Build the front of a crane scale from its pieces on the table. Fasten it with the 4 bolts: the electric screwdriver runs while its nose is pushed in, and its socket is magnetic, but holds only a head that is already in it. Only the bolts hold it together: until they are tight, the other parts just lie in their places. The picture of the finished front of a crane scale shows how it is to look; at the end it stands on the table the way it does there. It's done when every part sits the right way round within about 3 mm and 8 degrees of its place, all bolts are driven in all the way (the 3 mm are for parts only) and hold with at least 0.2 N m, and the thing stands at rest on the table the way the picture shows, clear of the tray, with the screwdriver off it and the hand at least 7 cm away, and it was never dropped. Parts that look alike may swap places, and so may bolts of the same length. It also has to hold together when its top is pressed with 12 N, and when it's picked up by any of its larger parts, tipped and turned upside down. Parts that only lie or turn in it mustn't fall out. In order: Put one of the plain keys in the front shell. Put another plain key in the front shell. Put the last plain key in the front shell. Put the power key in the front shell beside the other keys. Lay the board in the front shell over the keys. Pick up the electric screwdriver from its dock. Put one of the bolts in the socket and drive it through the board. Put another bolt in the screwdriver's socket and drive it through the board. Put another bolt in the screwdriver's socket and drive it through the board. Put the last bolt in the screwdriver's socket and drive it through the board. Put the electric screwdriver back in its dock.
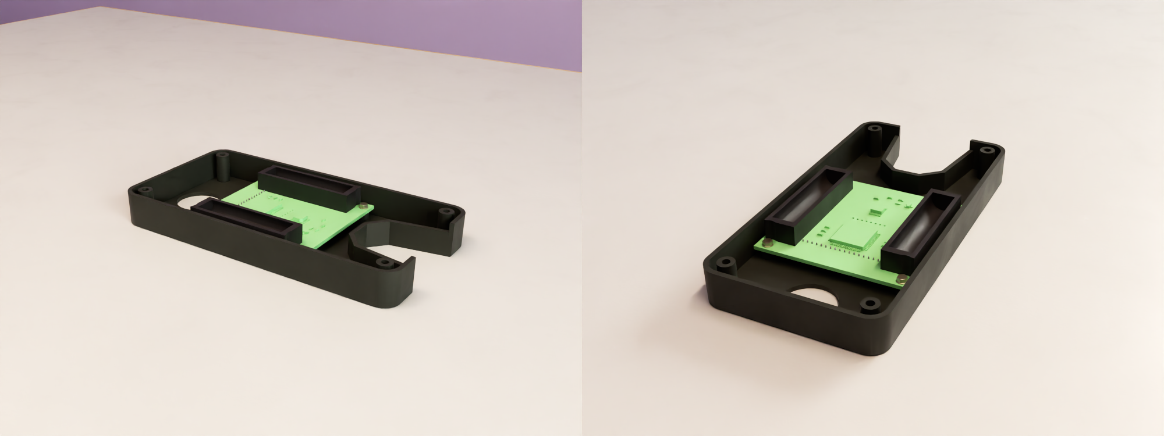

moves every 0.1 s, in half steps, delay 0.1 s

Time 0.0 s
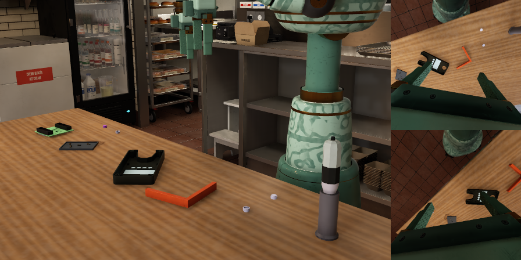C516 R493550624501600500519500402110e509464687 L505538553500600500520500402110e573507549

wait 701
B500498502
B502492508
B504484516
B506475524
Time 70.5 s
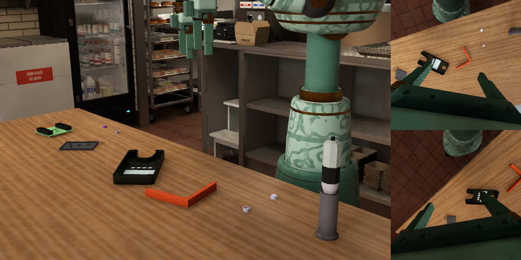C516 R492550624501600500521500402110e508464688 L505538553500600500522500402110e573507550

B508467531
B510460538
R499500502 B512453545
B513449549
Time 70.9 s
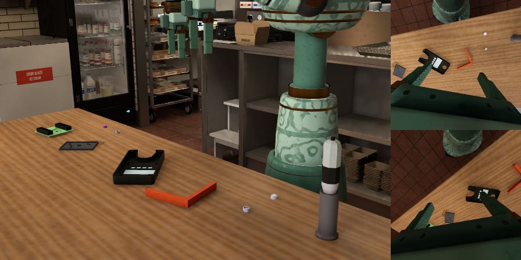C516 R484550628501600500531500405110e495464692 L503538558500600500531500405110e572507561

R499500502 B514446552
B515444554
B515443555
B515444554
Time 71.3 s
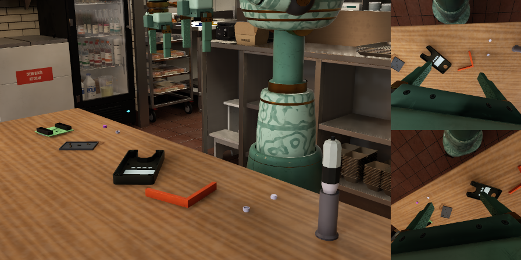C516 R470550632501600500545500411110e471464697 L500538566500600500546500411110e568507579

B514446552
B513450548
B511456543
B510461537
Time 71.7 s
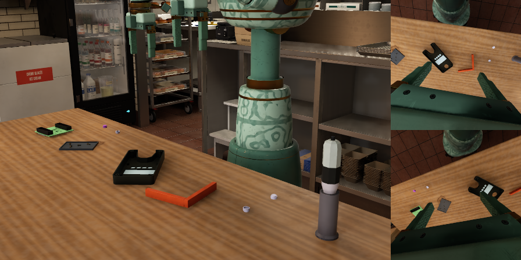C516 R456550634501600500558500418110e448464698 L496538573500600500559500419110e561507596

B508469530
B505477522
B503485513
hold
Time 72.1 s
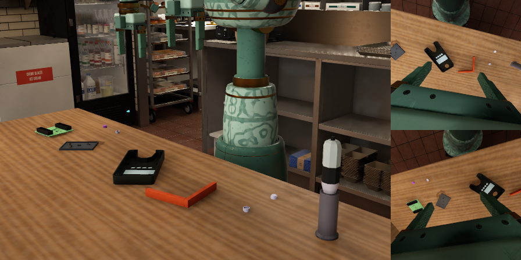C516 R449550634501600500564500423110e434464697 L493538576500600500565500424110e556507605

hold
hold
hold
hold
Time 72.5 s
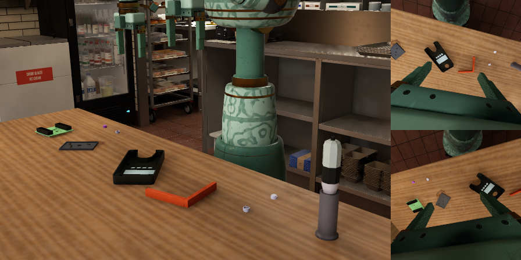C516 R449550633501600500565500424110e432464697 L493538576500600500565500424110e555507607

L499498503
hold
hold
hold
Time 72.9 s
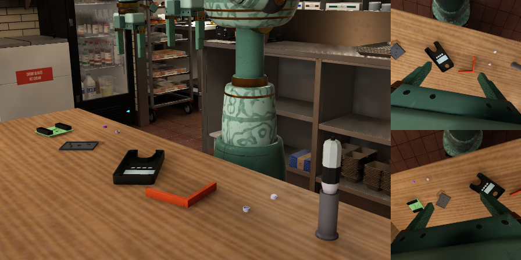C516 R448550634501600500565500424110e432464697 L493538577500600500565500424110e555507607

hold
hold
hold
hold
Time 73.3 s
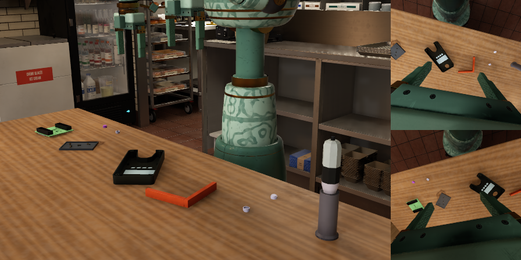C516 R449550634501600500565500424110e432464697 L493538576500600500565500424110e555507607

hold
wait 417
L500502500500502500500
L498510501502508499500
L496524505504516500500
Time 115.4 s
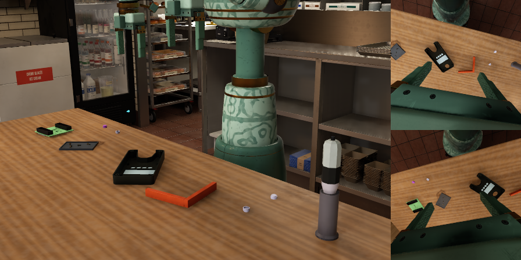C516 R449550634501600500565500424110e432464697 L493539576500600500564500423110e555507606

L496540505509526499500
L498556501512534500500
L505572492513540502500
L516584479511542503500e533492438
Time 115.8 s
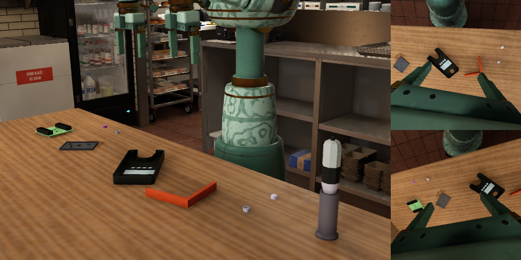C516 R449550634501600500565500424110e432464697 L492548577502600506547505412110e558507599

L530594464509542504500e538488431
L544596444508540505500e541484427
L557594424501536506500e543480428
L568586406497532506500e545474431
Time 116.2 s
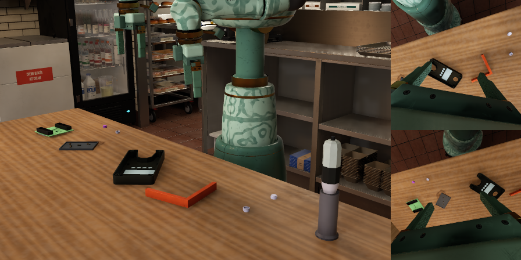C516 R449550634501600500565500424110e432464697 L499568568503599512519511402110e565504585

L576574397492528507500e543472440
L578560393488522507500e541474448
L572542402487518505500
L561528418489514504500e527480468
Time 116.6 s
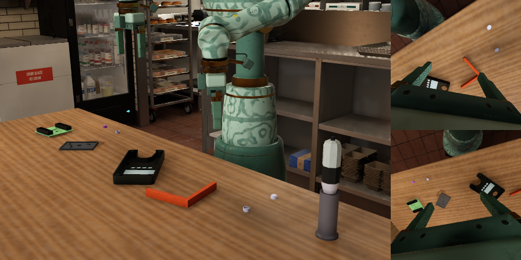C516 R449550633501600500565500424110e432464697 L515583547501600505499505400110e573499573

L542516445490508503500
L522506471494504501500
hold
hold
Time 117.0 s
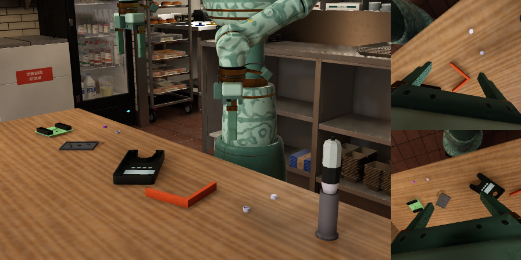C516 R449550633501600500565500424110e432464697 L522587537500600500493500400110e577496568

hold
hold
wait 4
R500498500 L500498500e506504494
hold
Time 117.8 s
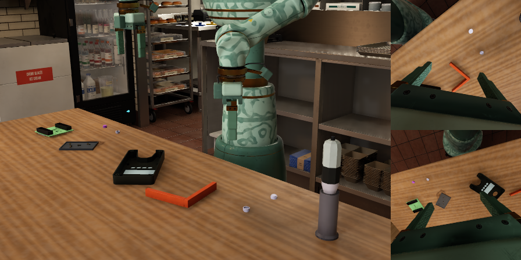C516 R449550634501600500565500424110e432464697 L522586537500600500493500400110e578496568

Le512514493
Le515518494
R501498502 Le518522492
Le515520491
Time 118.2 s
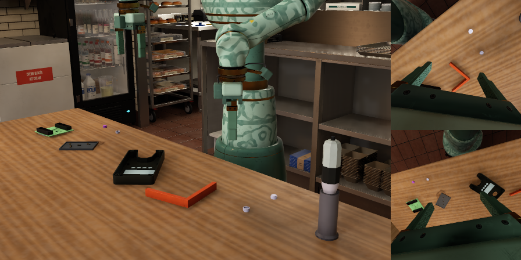C516 R449550633501600500565500424110e431466697 L522586537500600500493500400110e580499567

Le517524490
Le517526490
Re490516503 L501498502e517528490
Re490516503 Le516528488
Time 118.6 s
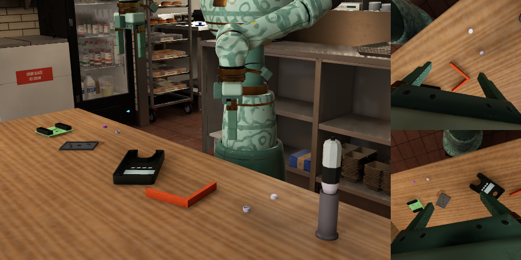C516 R449550634501600500565500424110e429469698 L522586537500600500493500400110e584504565

Re490520503 Le516530488
Re490520503 Le515532486
Re490520503 Le514532485
Re490522503 Le514532485
